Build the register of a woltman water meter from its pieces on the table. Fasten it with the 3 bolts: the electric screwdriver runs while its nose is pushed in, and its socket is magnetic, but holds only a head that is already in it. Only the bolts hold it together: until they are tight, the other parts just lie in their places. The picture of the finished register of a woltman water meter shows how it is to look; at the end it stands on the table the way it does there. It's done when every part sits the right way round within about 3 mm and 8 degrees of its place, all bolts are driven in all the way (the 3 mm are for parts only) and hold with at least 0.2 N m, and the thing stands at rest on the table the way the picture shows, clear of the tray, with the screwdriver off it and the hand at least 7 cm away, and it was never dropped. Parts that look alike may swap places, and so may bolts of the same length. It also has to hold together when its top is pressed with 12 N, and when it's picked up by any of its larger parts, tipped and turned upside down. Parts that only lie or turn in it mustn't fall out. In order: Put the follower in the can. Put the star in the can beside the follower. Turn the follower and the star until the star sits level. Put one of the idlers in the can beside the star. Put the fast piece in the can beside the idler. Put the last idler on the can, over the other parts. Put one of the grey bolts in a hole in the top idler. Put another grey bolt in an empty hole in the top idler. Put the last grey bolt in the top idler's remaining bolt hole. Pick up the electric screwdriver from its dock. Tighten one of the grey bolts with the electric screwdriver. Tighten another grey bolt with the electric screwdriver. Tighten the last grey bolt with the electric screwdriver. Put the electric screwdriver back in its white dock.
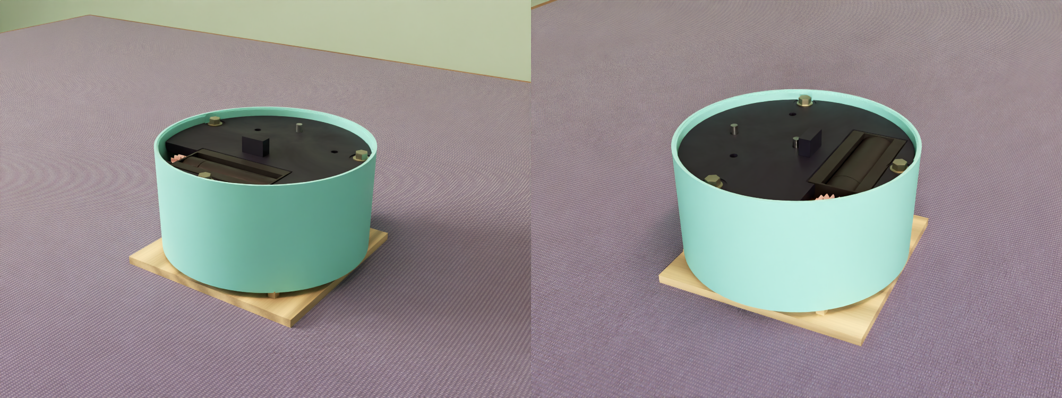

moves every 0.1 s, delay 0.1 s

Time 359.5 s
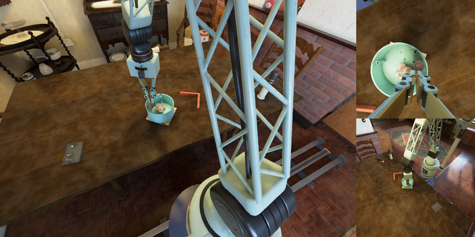C553 R462640390500600499401500514003e499459332

R499506501
hold
R500500500
hold
hold
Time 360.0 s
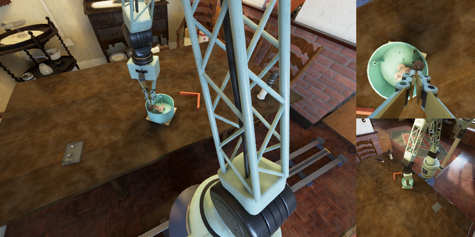C553 R461643390500600500401500514003e497461334

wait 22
R500501500
R501503500
R501503500501500499500
R500502499
R499502499
R500503500500500500500
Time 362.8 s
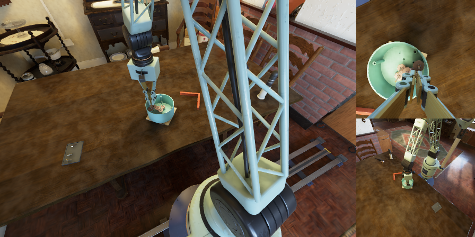C553 R462644390500600500401500514003e497461334

R500503500
R500503500
R500503500
R500502500
R500500500
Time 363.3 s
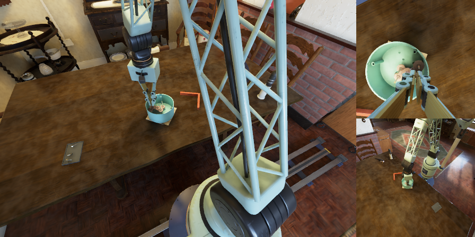C553 R461645390500600500401500514003e496462335

hold
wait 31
R500500501500504500500
R501500502499508501500
R501501503499510501500
R501500502500509500500
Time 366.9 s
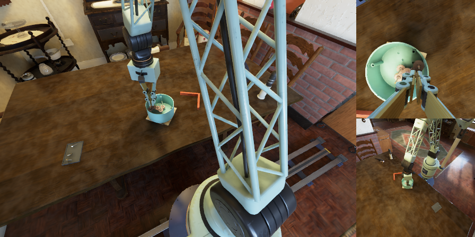C553 R461645391500600500402500518003e496462335

R501500502500508500500
R501500502500506500500
R501500502500505500500
R501499501500506500500
R501499500500506500500
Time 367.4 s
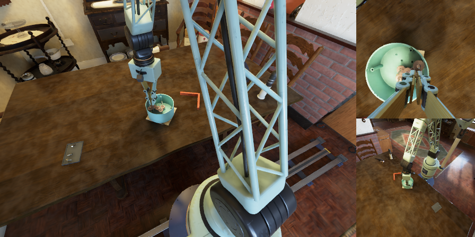C553 R462645392500600499405500532003e497462336

R500500500500506500500
R500500501500506500500
R501500501500505500500
R501500500501504499500
hold
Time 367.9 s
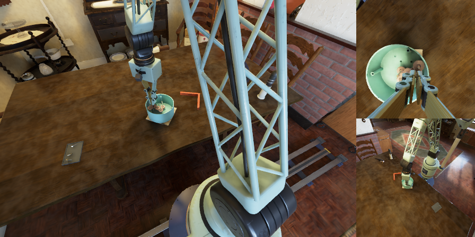C553 R462645392500600499410500543003e497462336

R499501499500500499500
R499501500
R499501500498500501500
hold
R501500500500500502500
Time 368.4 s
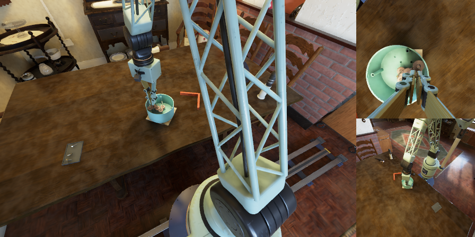C553 R462645392501600499411501545003e496462336

hold
R500500500502500501500
hold
R499501500501500499500
hold
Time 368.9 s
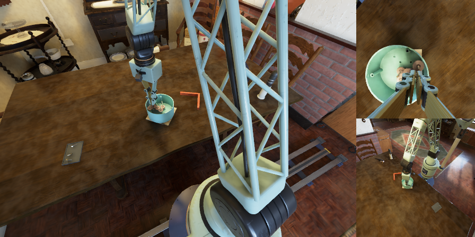C553 R462645392499600500411499545003e497462336

R500500500500500499500
R500501500499500500500
hold
R500501500499500501500
R500501500
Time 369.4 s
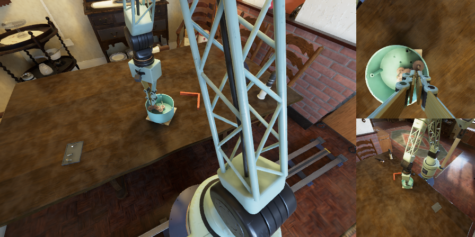C553 R462646392500600500411500545003e496462336

R500501500501500500500
R499501500
R499501500
R500502500499499500500
hold
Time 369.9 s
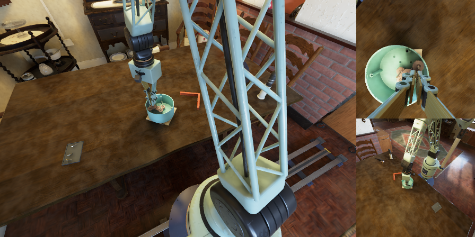C553 R462646392500600500411500545003e496462336

R500503500
hold
R500503500
R500503499
hold
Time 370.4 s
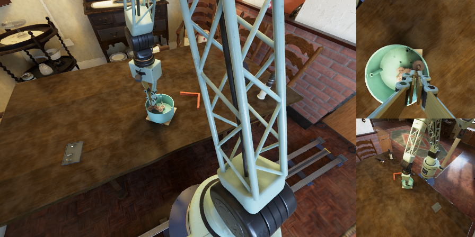C553 R462646392500600499410500544003e496462337

hold
hold
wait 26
R500502499
R500501499500500500514
R500500499500500500503
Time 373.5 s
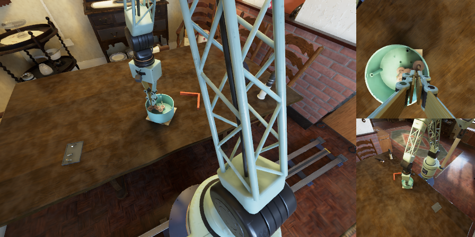C553 R462646392500600500410500544003e496462337

hold
hold
hold
hold
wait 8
R500498500
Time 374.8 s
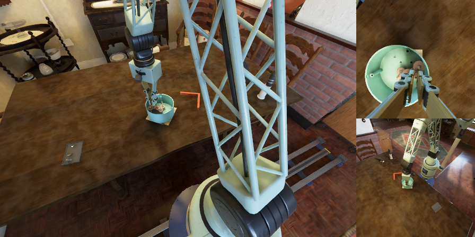C553 R462646392500600500410500544008e496462337

R500494500
R500488500
R500482501
R501478503
R503476506
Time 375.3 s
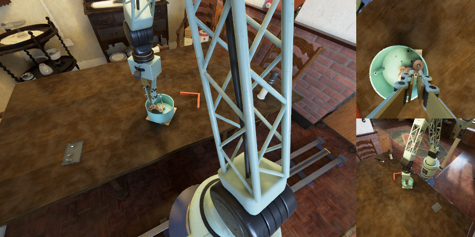C553 R462640392500600500410500544008e498460333

R504480506
R502486505
R500493503
hold
R500500500
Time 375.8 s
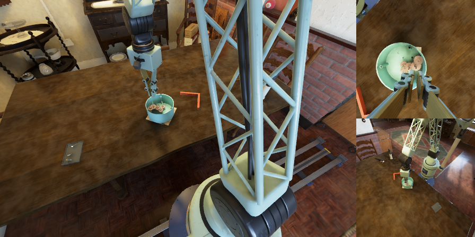C553 R463632394500600500410500544008e503457329

hold
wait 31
R500499501
R502497501500501500500
R506495503500502501532
R514493505499505501500
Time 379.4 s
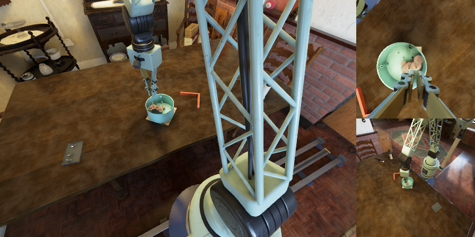C553 R464631395500600500411500545008e503456329

R523492509498508501500
R532491512497511502500
R539490514496514502500
R545490518495516503500
R547491520495517503500
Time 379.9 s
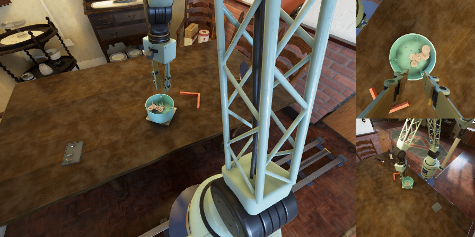C553 R477627400496600496419499559040e512455330

R549492522495518503500
R549494520495518503500
R550496518496517503500
R550496516496517503500
R550498517496518504500
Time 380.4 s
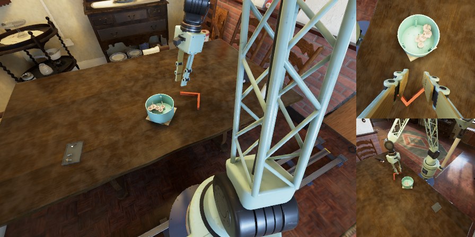C553 R505623411484598489445500584040e530456337

R550500519497517504500
R550501520497517505500
R549500519497516505500
R549500520497516505500
R548500519498516505500
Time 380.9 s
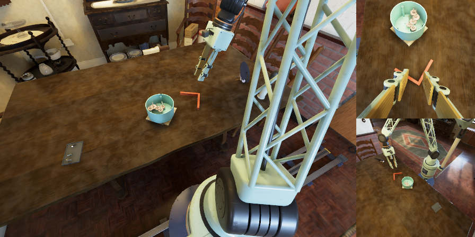C553 R532622422469595490474502596040e548459344

R550503520499515506500
R551505520499515507500
R552506520499515507500
R550504518499514506500
R550504518500514506500
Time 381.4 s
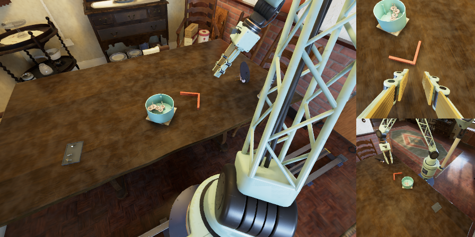C553 R556623432456590496499504600040e569466352

R550505518501514507500
R550505517502513508500
R550506516502512507500
R550508517502512507500
R551509519502512507500
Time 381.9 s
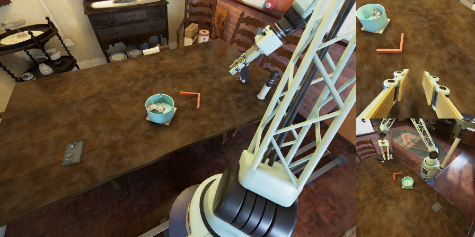C553 R583625441444583508522506597040e590476356

R551508519503512507500
R550506519504511508500
R550508519505511507500
R550512520505510507500
R548512520505510507500
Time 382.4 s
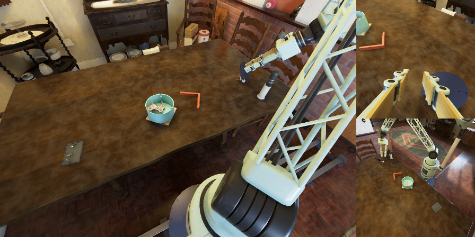C553 R613630452435573524541507591040e612489359

R546513520505510507500
R538513519505508506500
R529514518505507504500
R516516517505506503500
R505516514
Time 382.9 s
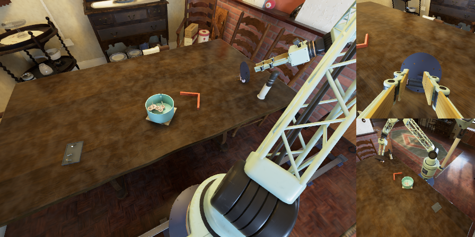C553 R633636462432563537552507585040e630506362

R497515512502503500500
R493511509
R493508505
R495506503
R497502502
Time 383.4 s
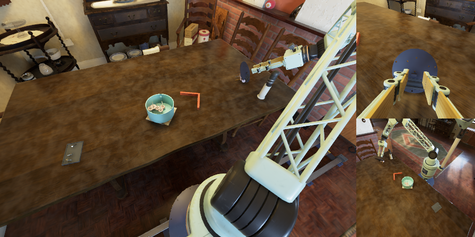C553 R632642467432561540554505584040e632512366

hold
hold
hold
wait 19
R499501501500500500485
R496503503
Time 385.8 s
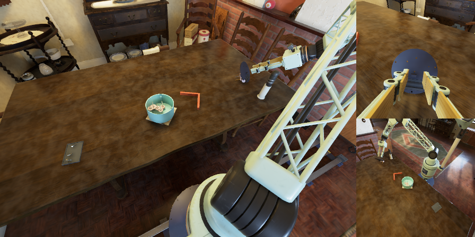C553 R631643468432562540555505584040e631511366

R493507504
R489510505
R487512504
R489510504
R492508504
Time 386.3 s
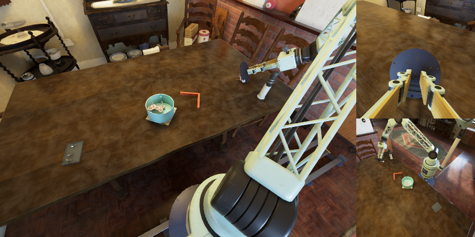C553 R626647470432562540554505584025e630513369

R495505503
R496503502
hold
hold
R500500500500500500492
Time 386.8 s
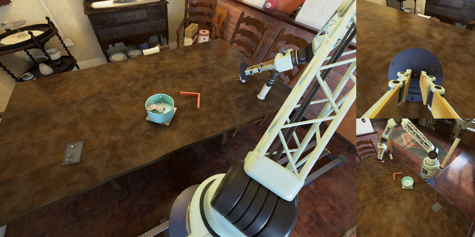C553 R624649471432562540555505584025e629514370

hold
hold
hold
hold
R500501499
R500502499
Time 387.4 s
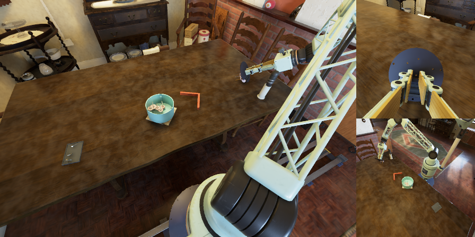C553 R624649471432562540555505584018e629514370

R500504499
R499505500
R499506500
R499506500500500500500
R500505500
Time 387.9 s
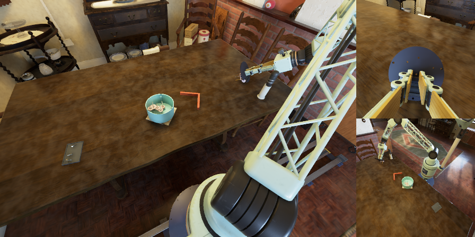C553 R624651471432561541555505584018e629515371

hold
R500504501500500500491
R499503501500500500482
hold
hold
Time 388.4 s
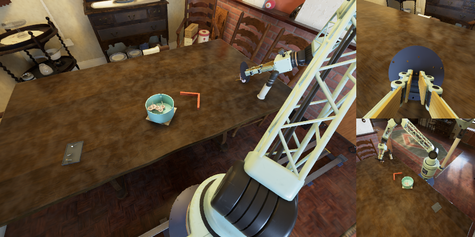C553 R624651471432561541555505584017e630515371

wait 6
R499501501
R500496501
R500488501
R499479499
R499476499
R500479500
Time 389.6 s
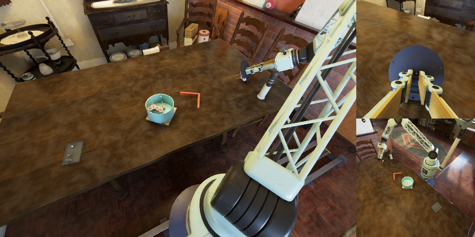C553 R624647471432561541555505584017e628512369

R500486500
R500493500
hold
hold
hold
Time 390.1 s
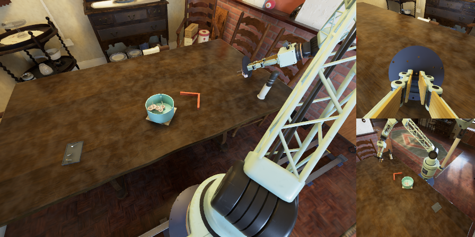C553 R624640470432562541555505584017e627509367

hold
hold
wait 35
R498498499
R495496496498500500500
R488493492496500499500
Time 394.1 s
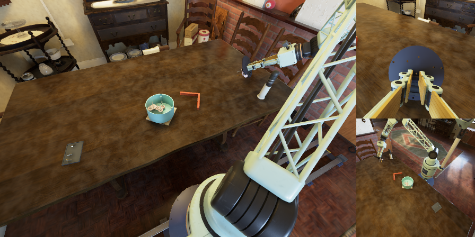C553 R623640470432561541555505584017e627509367

R481489487495500498500
R472485482493499497500
R466479477490499496500
R461477476489498495500
R460476474489498494500
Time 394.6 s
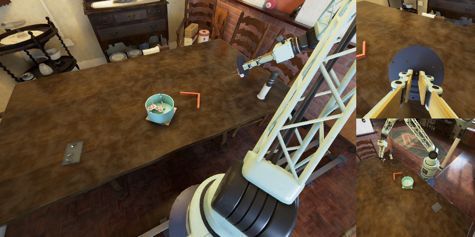C553 R610633461436569534556512582017e616496363

R459477473489498494500
R457477472489498494500
R456479471489498494500
R457480469490498493500
R458482469491497493500
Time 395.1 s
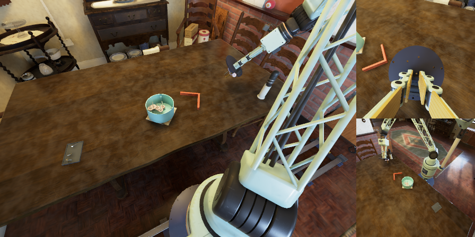C553 R588622446445581520558519579017e594475353

R456483470492497493500
R455486472492497493500
R455486472493497492500
R456488471494497492500
R456490468495496492500
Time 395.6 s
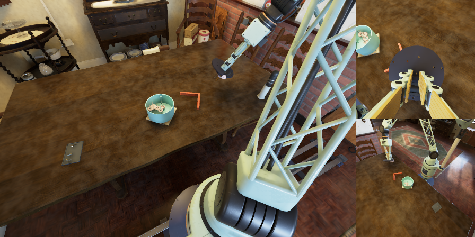C553 R564614430458590508558520579017e572460341

R456492467495496492500
R455492467496496492500
R456493467497495492500
R456494467498495492500
R456496468498494493500
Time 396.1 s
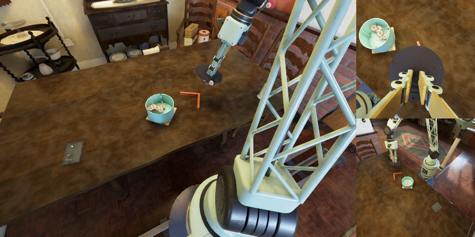C553 R543611414473596501556515581017e553450326

R456498468498494494500
R456502468499493494500
R455504469500493494500
R455506472500493495500
R456506473500493496500
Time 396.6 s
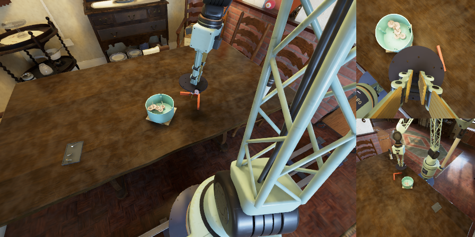C553 R518612395490599499548505588017e538445312

R458507474500492497500
R462509476501493498500
R468511479500494498500
R476511483500495499500
R484510489500496501500
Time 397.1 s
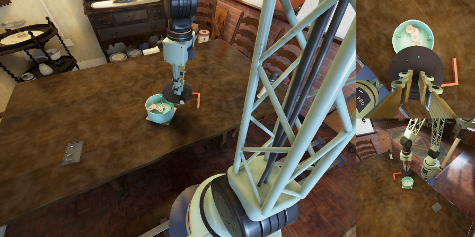C553 R498617383499600501536499593017e527444307

R492508494
R497505497
hold
R500500501500500500500
hold
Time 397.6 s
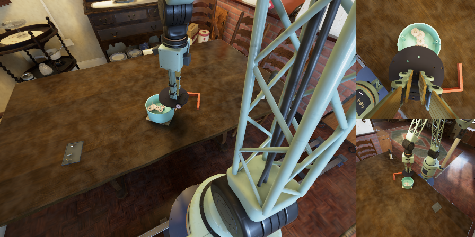C553 R494620380498600501534500594017e524445308

hold
hold
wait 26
R498499501
R494498502
R486499504
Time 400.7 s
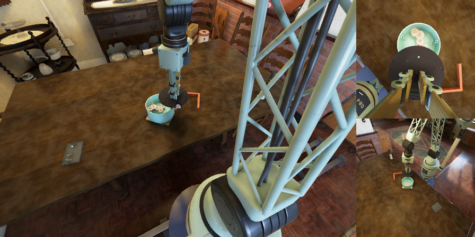C553 R494620380498600501534499594017e524445308

R478500506
R472501509
R469501511500499500500
R470506511
R475512510
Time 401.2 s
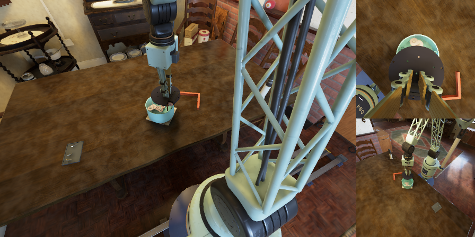C553 R482620384500600501533499594017e517447313

R483518507500500502500
R491523503
R496525501
R499523499
R501519499
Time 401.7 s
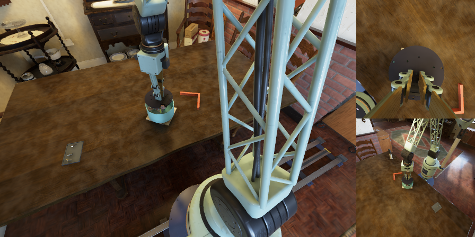C553 R474629387500600500533500594017e509452323

R502514499
R502509499
R501505500
hold
hold
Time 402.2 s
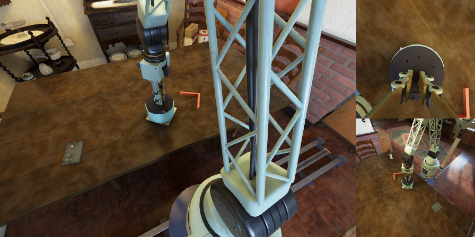C553 R474638387499600501533500594017e507455328

hold
R500500500
hold
hold
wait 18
R499500499500500499500
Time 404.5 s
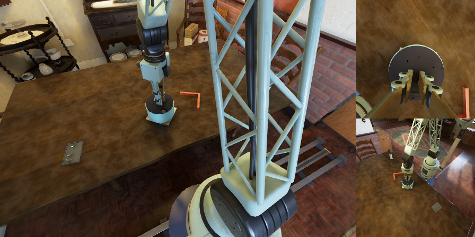C553 R474638387499600501533500594017e507455328

R499501499
hold
R500501500
hold
R501500500
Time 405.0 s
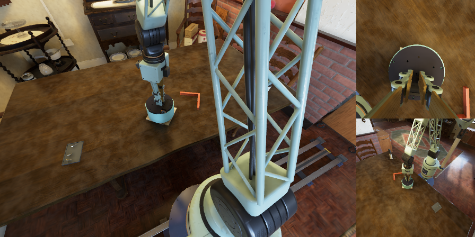C553 R474639387500600501533499594017e506455329

hold
R500500500
hold
hold
R500500500
hold
